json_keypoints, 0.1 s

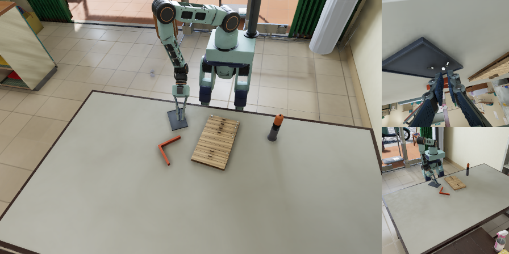R 432 -195 34, 80 12 -58, -16 99 0, 11. Base. Camera 1201 130 1025, -57 -20 -80, -23 97 -8
{"arm": {"points": [335.7, -209.7, 103.7, 434.4, -210.3, 33.7, 429.5, -179.3, 33.5]}, "base": [0.0, 0.0, 0.000]}

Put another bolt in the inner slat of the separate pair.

{"arm": {"points": [331.6, -210.3, 92.5, 433.1, -210.6, 26.6, 428.3, -179.7, 26.4]}}
